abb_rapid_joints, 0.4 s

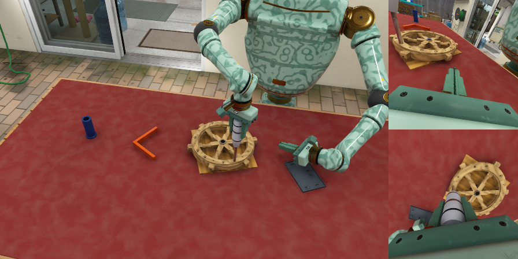R joints 101 10 -100 61 -114 100 -142, 589 -62 195, 1 0 -100, -30 -95 0, 37. L joints 54 33 -73 62 -65 87 -136, 450 94 55, -30 -92 -27, -95 31 1, 2. Torso joints 309. Base. Camera 1419 131 985, -67 -29 -68, -39 92 -1
T_ROB_R: MoveAbsJ [100.6,9.8,-99.7,61.2,-114.2,99.6,-142.1], vmax, fine, tool0;
T_ROB_R: g_MoveTo 36.8;
T_ROB_L: MoveAbsJ [53.9,33.2,-72.6,62.5,-65.2,87.0,-136.1], vmax, fine, tool0;
T_ROB_L: g_MoveTo 1.6;
Set_torso [308.7];
Set_base [0.0,0.0,0.0];

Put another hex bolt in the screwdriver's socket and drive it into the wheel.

T_ROB_R: MoveAbsJ [101.2,9.9,-99.7,61.7,-114.0,100.1,-142.1], vmax, fine, tool0;
T_ROB_R: g_MoveTo 27.0;
T_ROB_L: g_MoveTo 0.1;
